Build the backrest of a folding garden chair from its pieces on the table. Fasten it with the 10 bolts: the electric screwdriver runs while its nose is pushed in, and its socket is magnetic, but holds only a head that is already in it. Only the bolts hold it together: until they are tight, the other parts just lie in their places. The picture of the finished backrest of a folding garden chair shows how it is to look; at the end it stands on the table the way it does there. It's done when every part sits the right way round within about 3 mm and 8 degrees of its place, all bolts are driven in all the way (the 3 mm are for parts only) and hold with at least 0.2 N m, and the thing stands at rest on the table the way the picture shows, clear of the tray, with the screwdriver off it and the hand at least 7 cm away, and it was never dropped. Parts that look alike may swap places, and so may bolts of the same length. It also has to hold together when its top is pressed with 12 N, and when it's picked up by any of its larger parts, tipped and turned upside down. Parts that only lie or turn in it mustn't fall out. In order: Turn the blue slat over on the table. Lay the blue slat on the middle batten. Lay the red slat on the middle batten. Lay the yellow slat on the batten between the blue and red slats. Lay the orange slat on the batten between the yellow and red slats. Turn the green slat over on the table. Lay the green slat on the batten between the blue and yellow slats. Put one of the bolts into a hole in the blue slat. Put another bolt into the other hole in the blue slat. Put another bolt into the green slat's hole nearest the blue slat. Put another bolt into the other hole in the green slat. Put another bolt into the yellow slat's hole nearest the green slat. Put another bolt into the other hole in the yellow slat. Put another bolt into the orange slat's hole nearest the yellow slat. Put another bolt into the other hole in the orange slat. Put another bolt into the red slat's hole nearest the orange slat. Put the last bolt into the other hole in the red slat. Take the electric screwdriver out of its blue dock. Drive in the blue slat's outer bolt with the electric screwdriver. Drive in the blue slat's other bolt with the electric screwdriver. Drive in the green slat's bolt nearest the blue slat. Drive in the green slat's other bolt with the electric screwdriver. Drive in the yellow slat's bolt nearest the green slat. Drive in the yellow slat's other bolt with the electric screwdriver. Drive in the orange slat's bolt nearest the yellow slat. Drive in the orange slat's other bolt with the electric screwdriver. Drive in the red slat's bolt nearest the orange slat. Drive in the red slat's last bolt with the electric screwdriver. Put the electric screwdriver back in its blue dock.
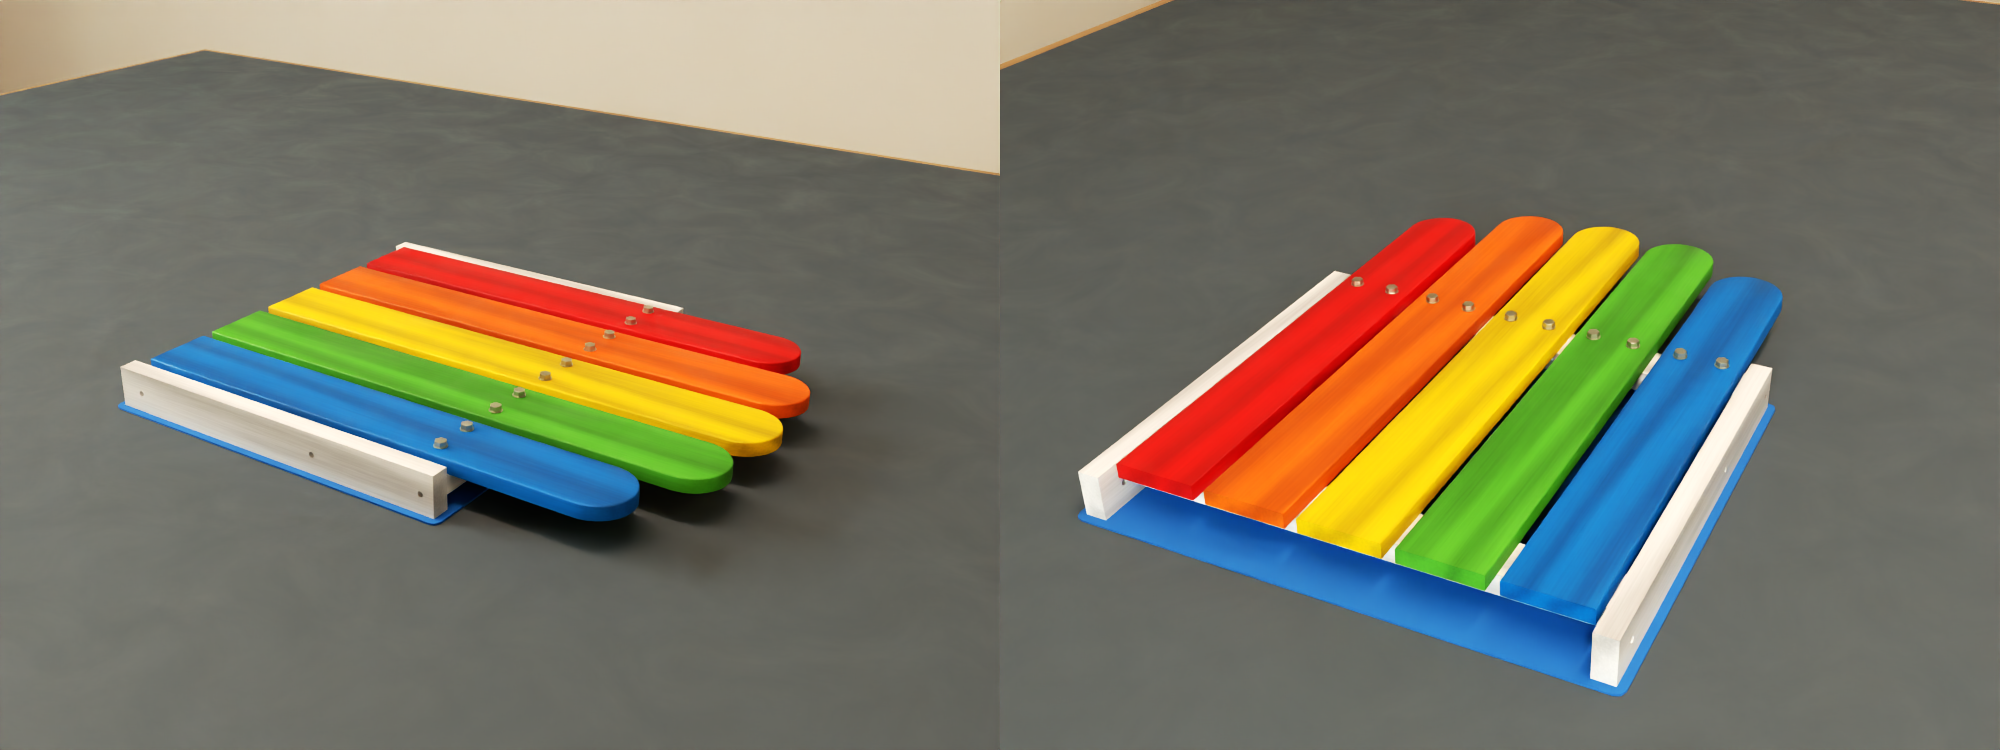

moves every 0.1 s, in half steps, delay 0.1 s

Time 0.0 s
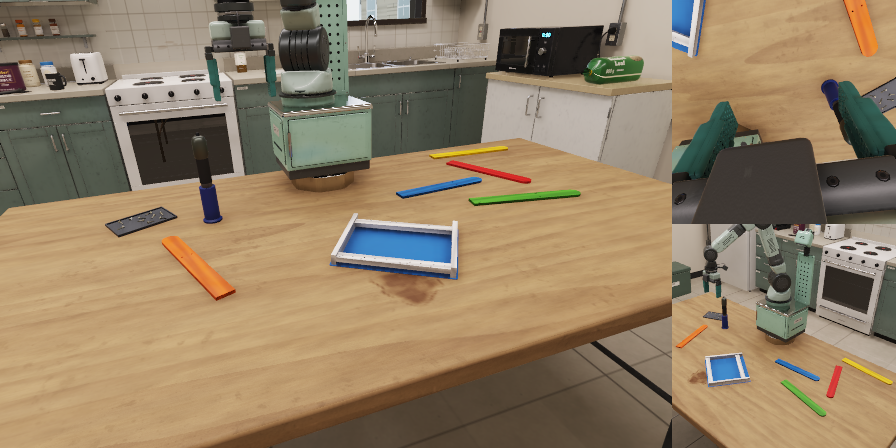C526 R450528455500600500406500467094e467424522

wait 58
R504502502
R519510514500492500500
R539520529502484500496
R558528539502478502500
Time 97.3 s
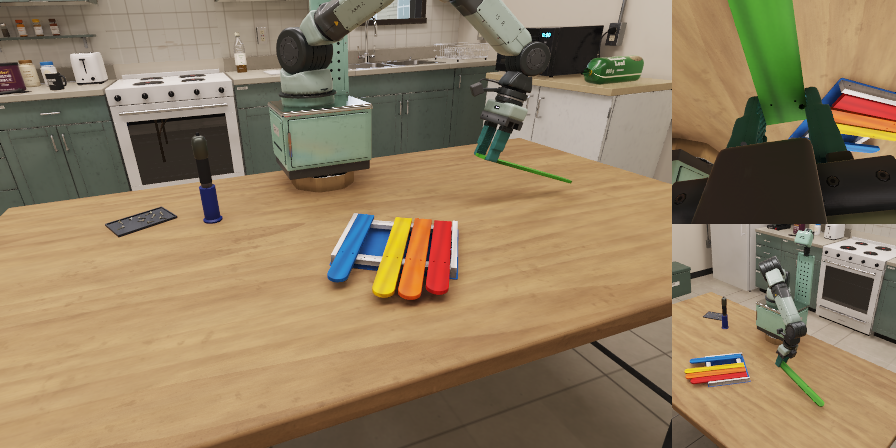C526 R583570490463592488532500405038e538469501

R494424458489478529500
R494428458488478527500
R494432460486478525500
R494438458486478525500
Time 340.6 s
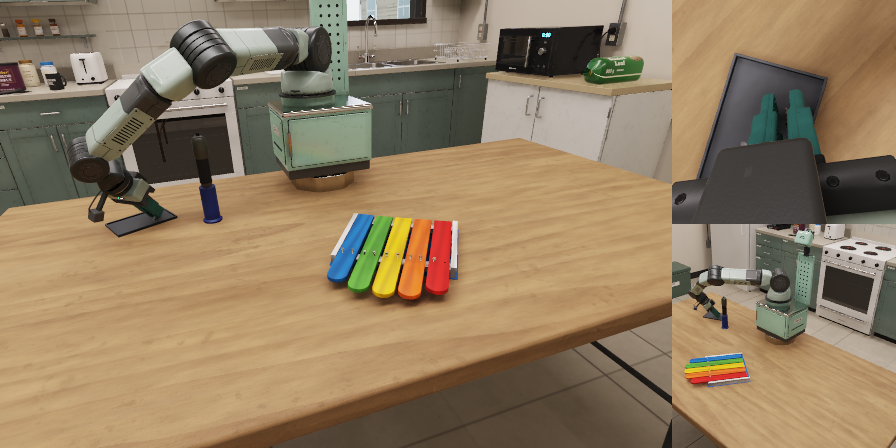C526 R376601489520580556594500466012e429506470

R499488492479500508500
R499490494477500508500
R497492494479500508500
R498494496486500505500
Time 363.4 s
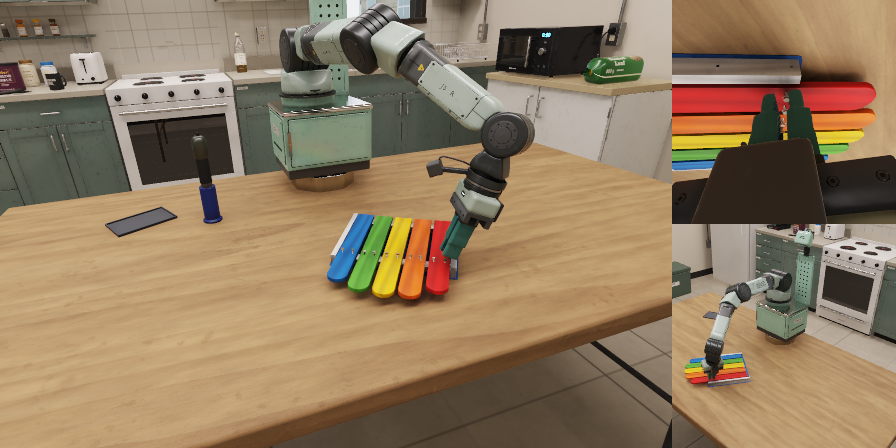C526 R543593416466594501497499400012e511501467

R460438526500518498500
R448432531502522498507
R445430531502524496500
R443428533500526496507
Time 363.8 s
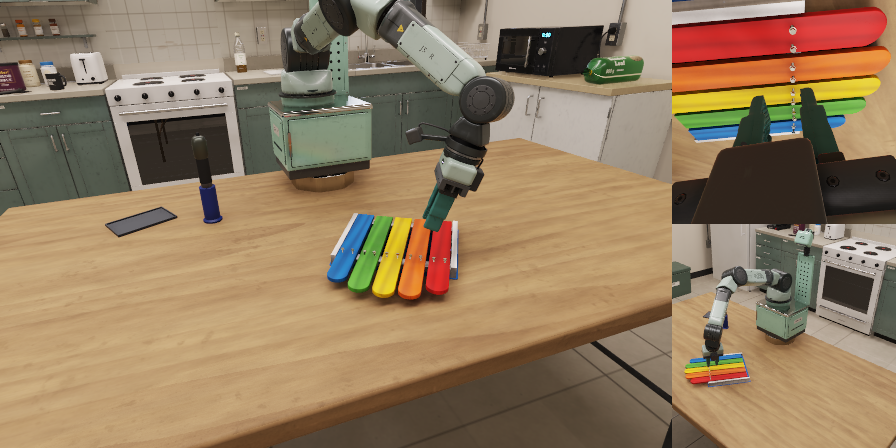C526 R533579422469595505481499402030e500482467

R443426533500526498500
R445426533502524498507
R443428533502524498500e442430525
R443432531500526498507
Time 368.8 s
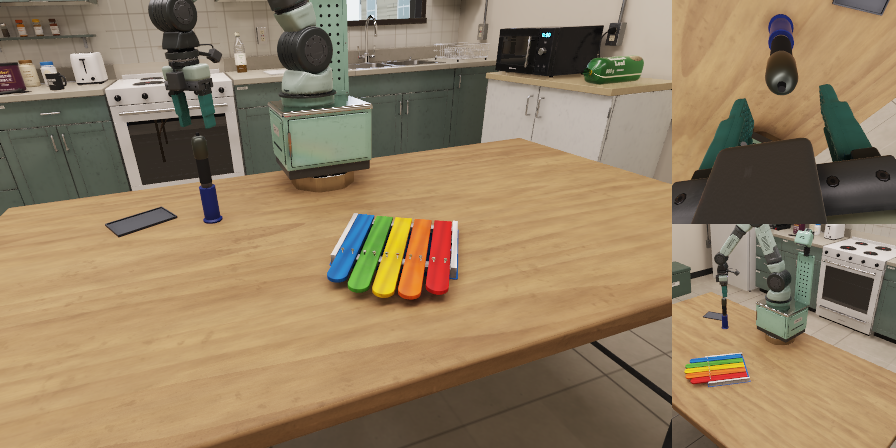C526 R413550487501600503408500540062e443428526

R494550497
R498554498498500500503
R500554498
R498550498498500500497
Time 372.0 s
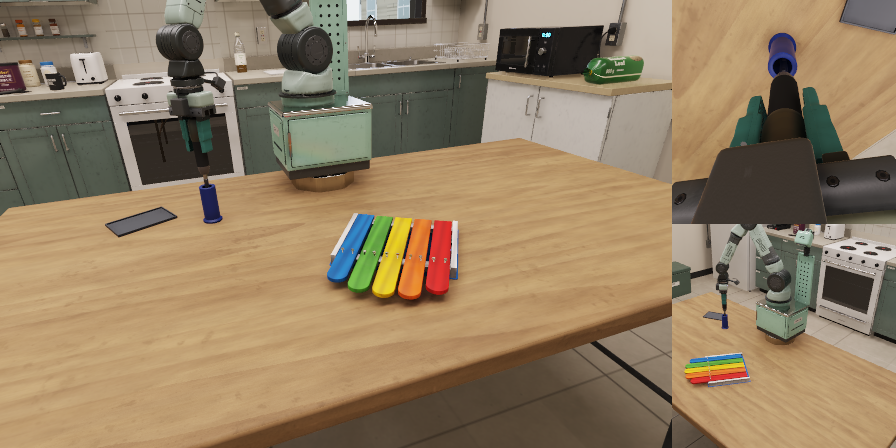C526 R412555486500600501408500540034e440430524

R513436489
R526444482
R543460468500498500500
R558474455500496500500
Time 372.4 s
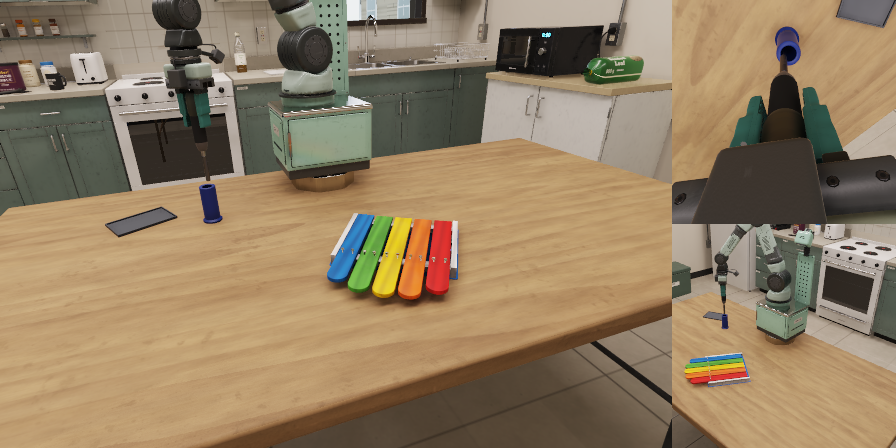C526 R416544483500600501408500540034e449425528

R570486448500496500500
R577492443498496500500
R579496441498496500500
R579496441500496500500
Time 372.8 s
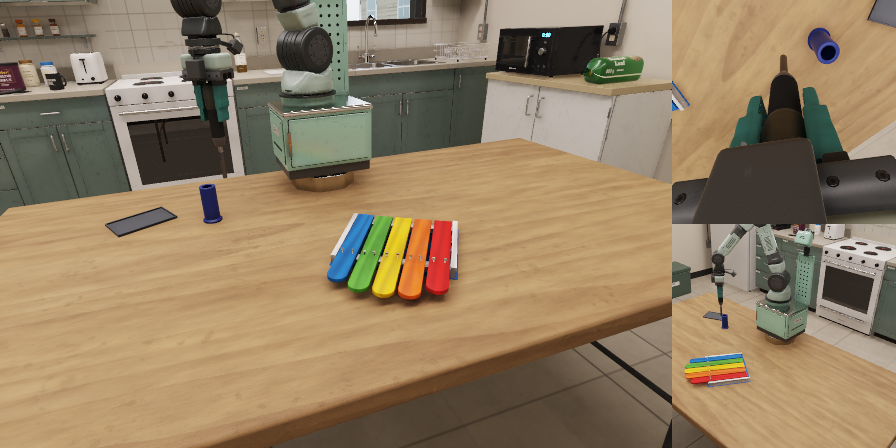C526 R432542472499600500407499537034e455425524

R581496439500496500500e507508469
R579494441500496498500
R579496441500496498500
R577502443500496500500
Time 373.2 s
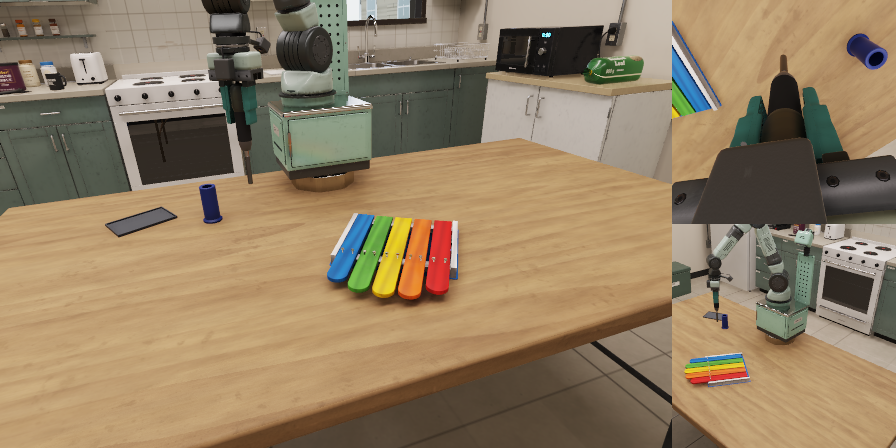C526 R452541456500600501406499533034e457427517

R577504445498496500500
R581502445500494500500
R579508445
R575520443498496498500
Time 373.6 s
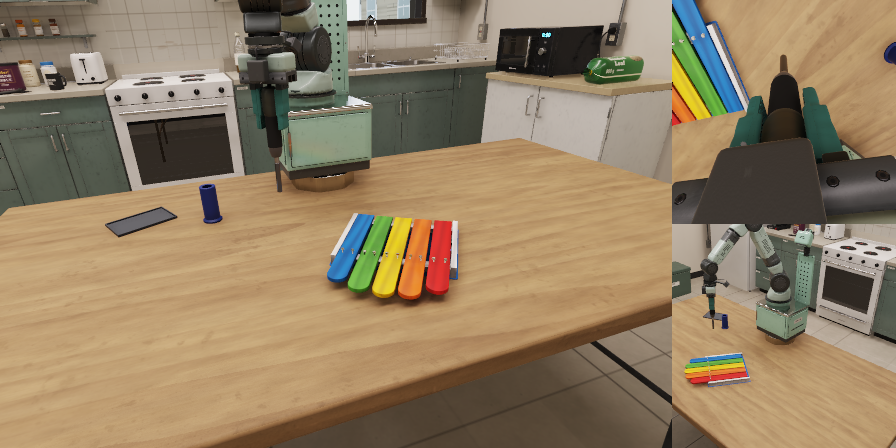C526 R468542446499600501405499530034e461432506

R573532445498496498500
R566540450500496500500
R560546455500496500500
R553548461
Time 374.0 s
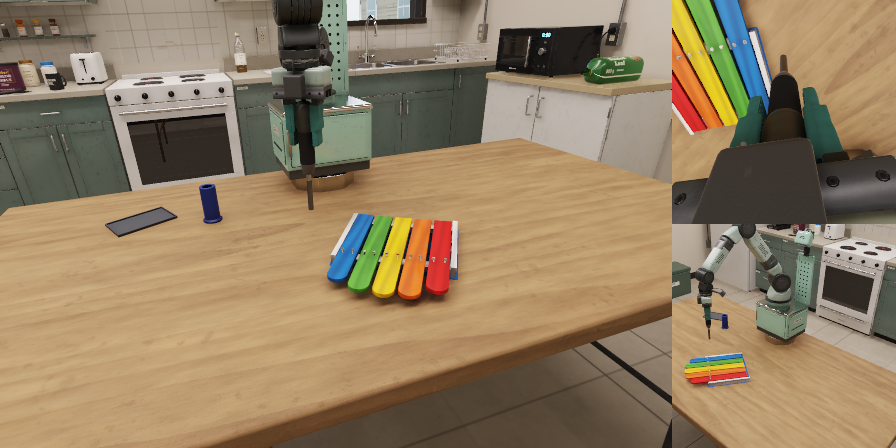C526 R483550434500600501404499528034e467440492

R540542472
R526538480498498500500
R515532489
R508522495
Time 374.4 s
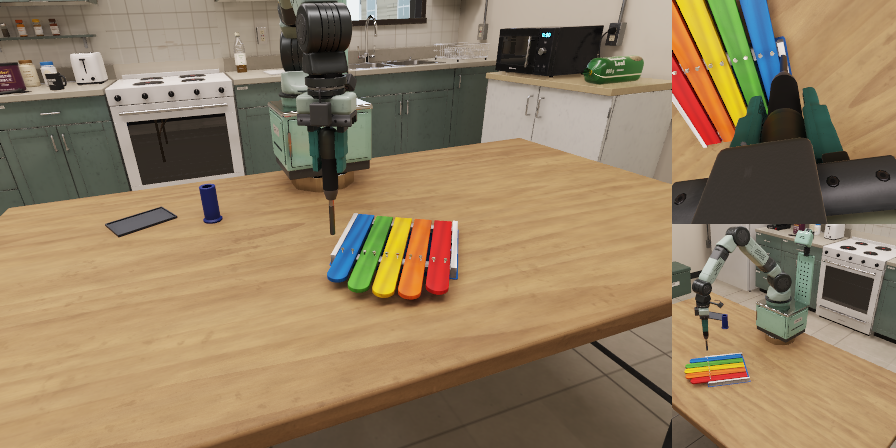C526 R492560428499600500404499526034e471447485

R504514498
R502508498
R500504500
hold
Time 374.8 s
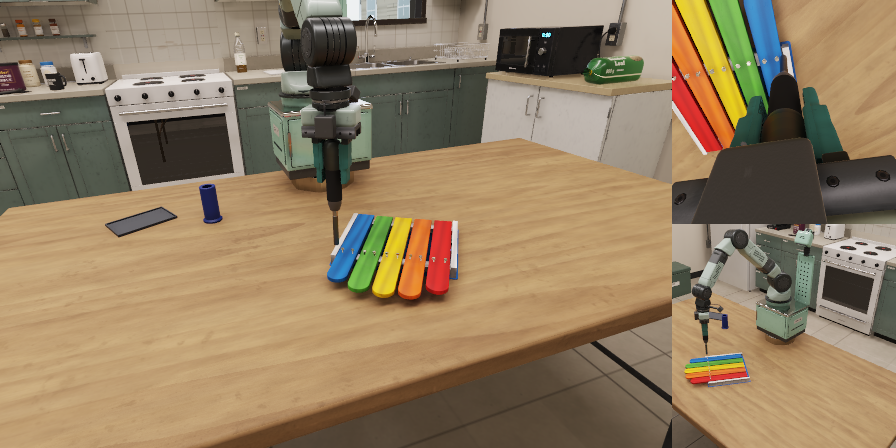C526 R492563428500600500404500526034e471448484

hold
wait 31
R502500500
R506500499
R510500499e496504496
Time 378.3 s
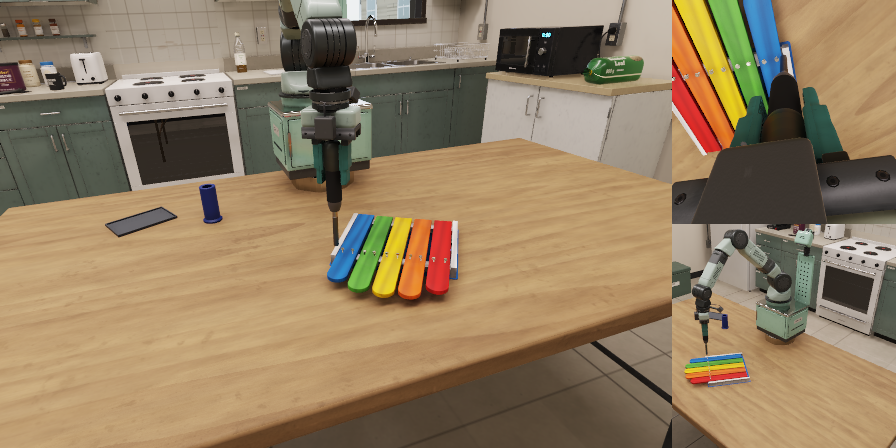C526 R492563428500600500404500526034e471448483

R510500501
R508502501
R508502501
R506502501
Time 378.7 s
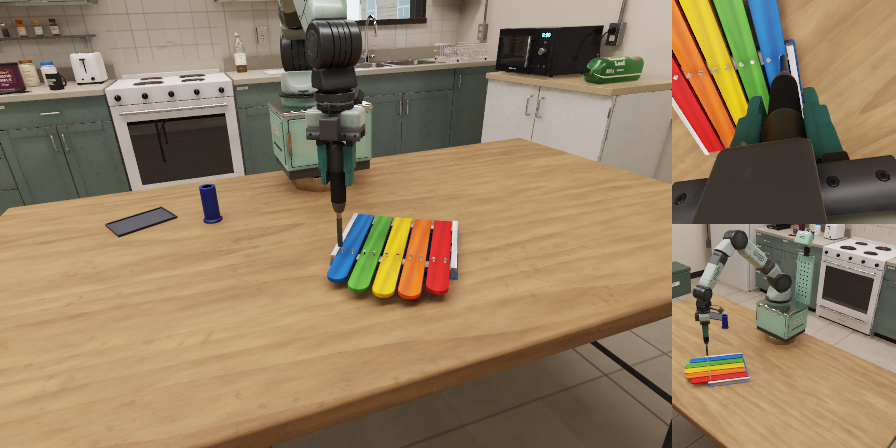C526 R495564428500600500404500526034e471449483

hold
R500502500
R500502500
R502504500
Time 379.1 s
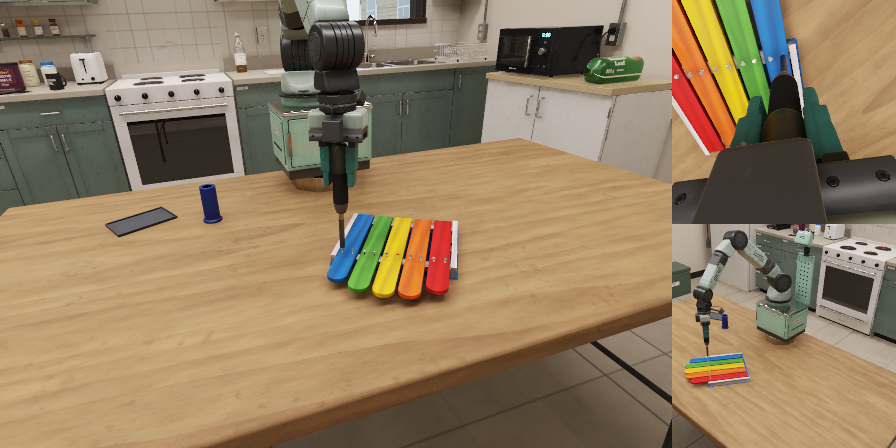C526 R495564428500600500404500526034e472449482

R500504500
R500504500
R500506500502500500500
hold
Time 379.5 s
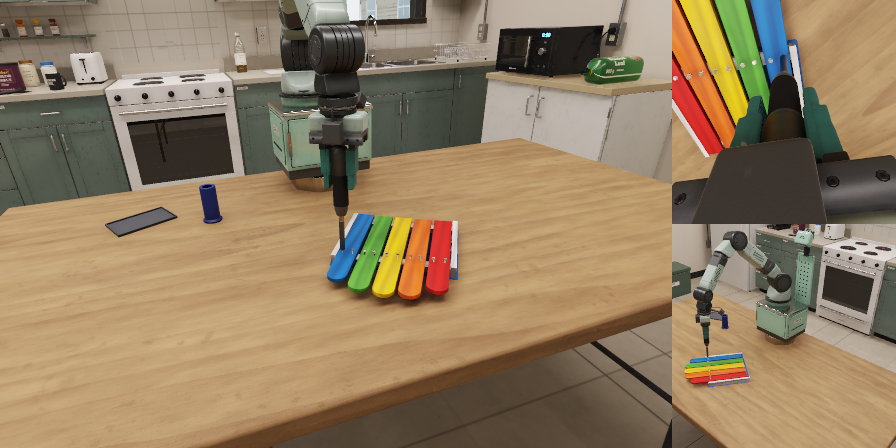C526 R495565428499600500404500526034e472450482

R500506502
R500506502
hold
hold
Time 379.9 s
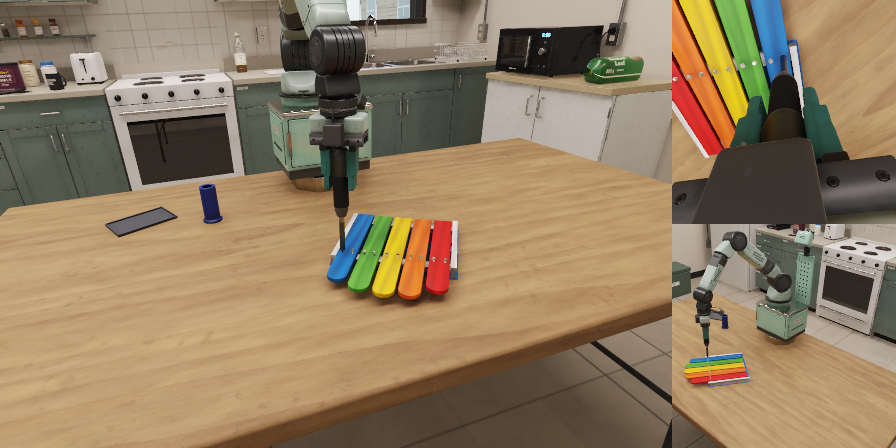C526 R495566428499600500404499526034e472450482

hold
hold
R500508502
R500510500
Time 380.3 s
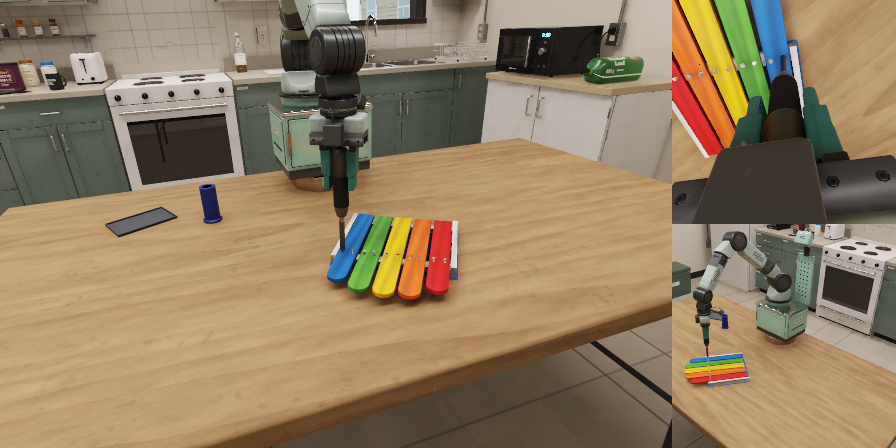C526 R495566428499600500404499526034e472450481

R500512500
R500512500
hold
R500512502
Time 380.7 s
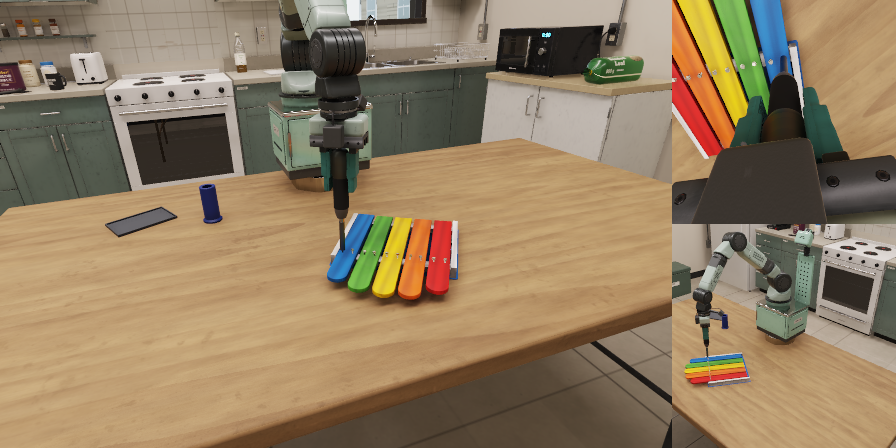C526 R495567428499600501404499526034e472451481

hold
R498510502
hold
hold
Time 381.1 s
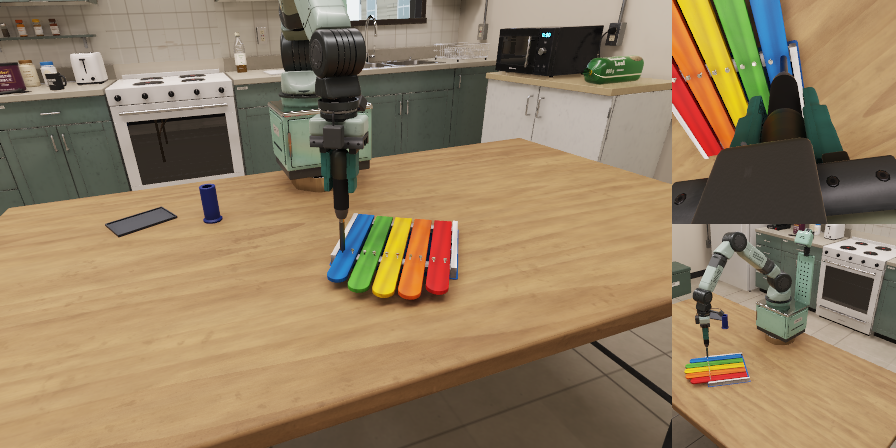C526 R495567428499600500403499526034e472451481

R500510502
R498512502
hold
hold
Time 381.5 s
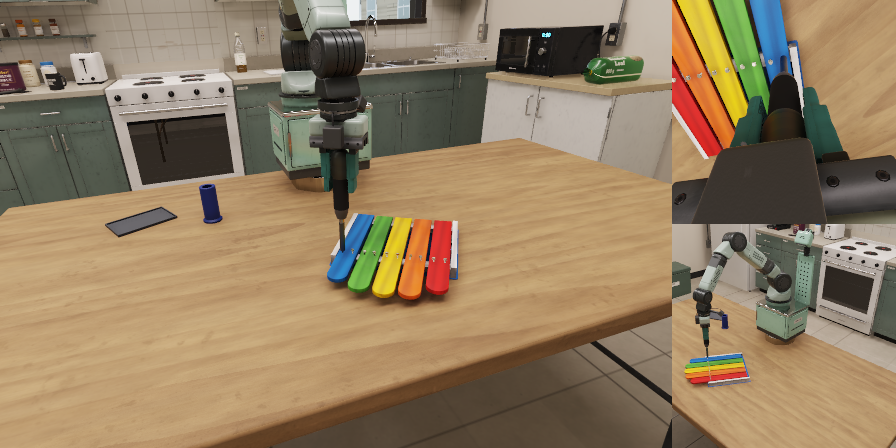C526 R495567428500600500403499526034e472451481

hold
hold
R500512502
hold
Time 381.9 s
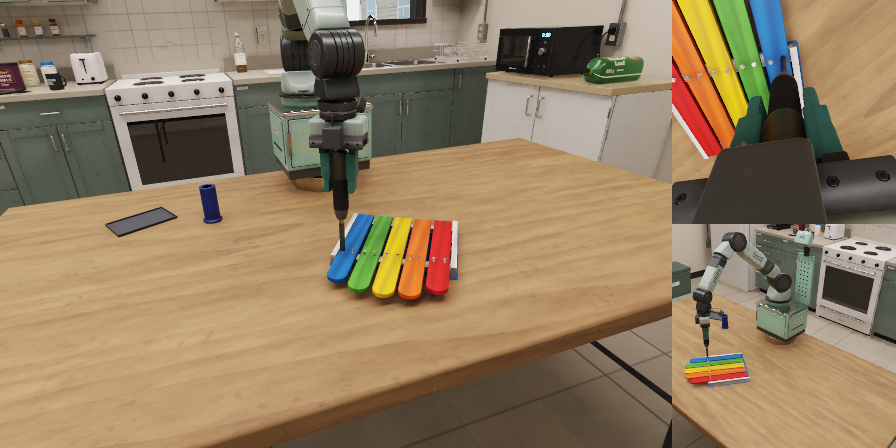C526 R495567428500600500404500526034e472451481

hold
R498512500
hold
R498512502
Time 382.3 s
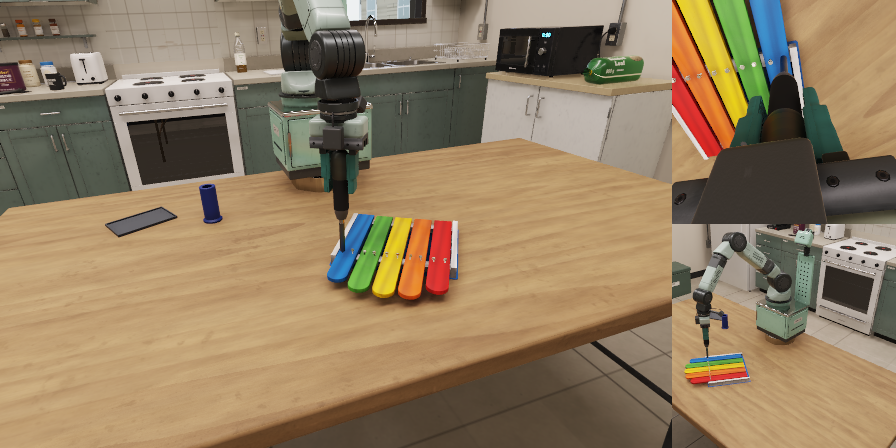C526 R495567428500600501403499526034e472451481

hold
R500512502
hold
R500510502
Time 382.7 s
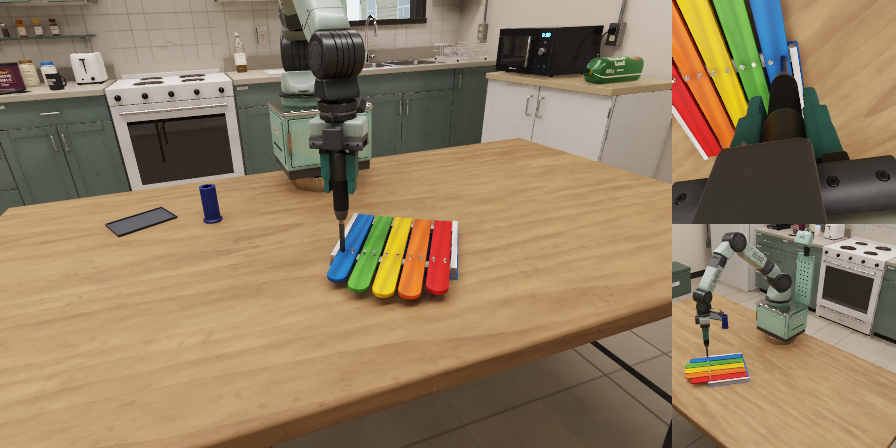C526 R495567428499600500403499526034e472451481

hold
hold
hold
hold
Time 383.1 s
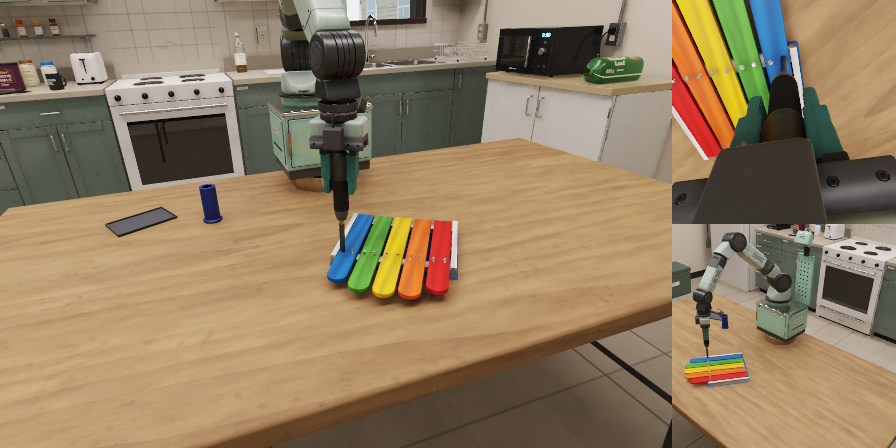C526 R495567428499600500404499526034e472451481

hold
R500510502
hold
hold
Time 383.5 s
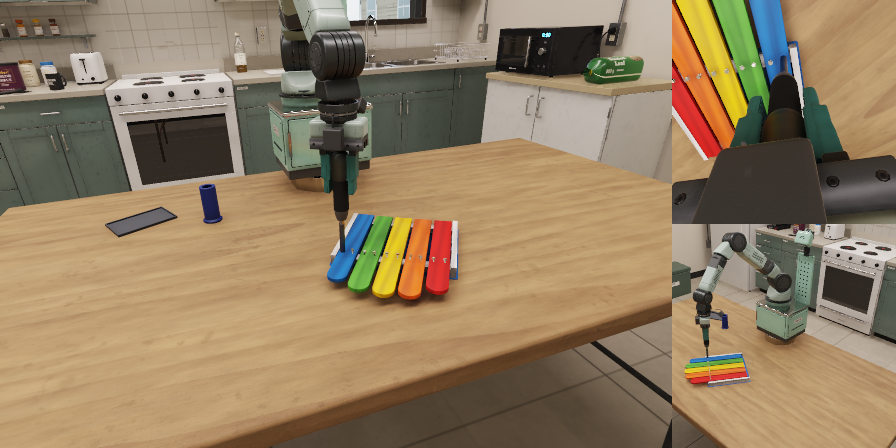C526 R495568428499600500404499526034e472451481

hold
hold
hold
hold
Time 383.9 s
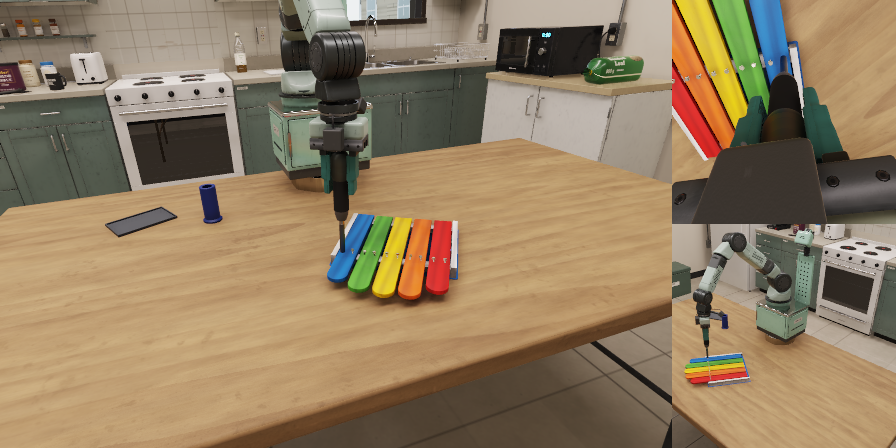C526 R495568428499600500403499526034e472451481

hold
hold
hold
R500488502
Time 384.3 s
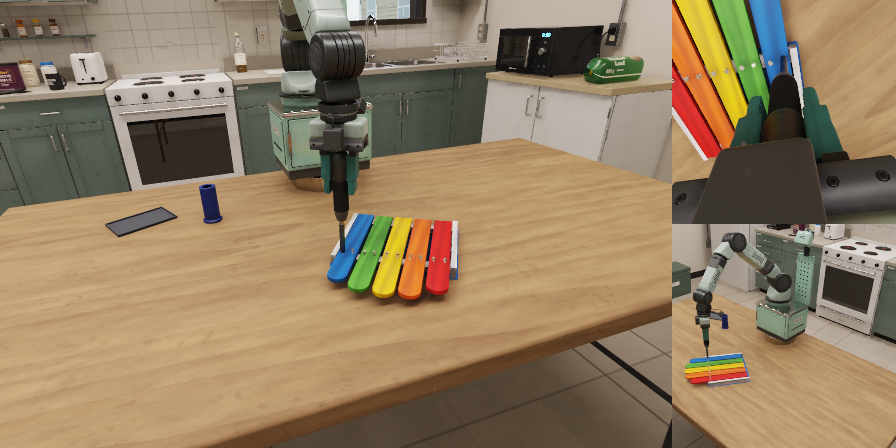C526 R495568428499600500403499526034e472451481

R498460502
R502460502
R508482495
R511500493
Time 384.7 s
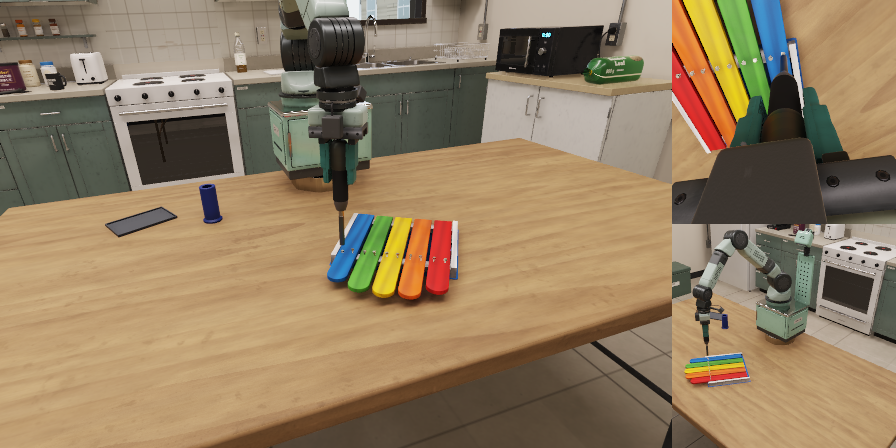C526 R496562428499600500404499526034e472449483

R510504495
R506504497
hold
hold
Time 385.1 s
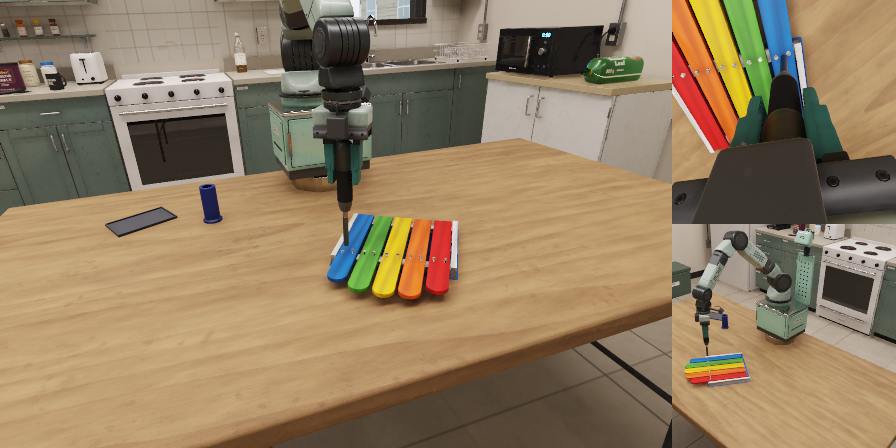C526 R497563427499600501404499526034e473450482

hold
hold
hold
R502498500
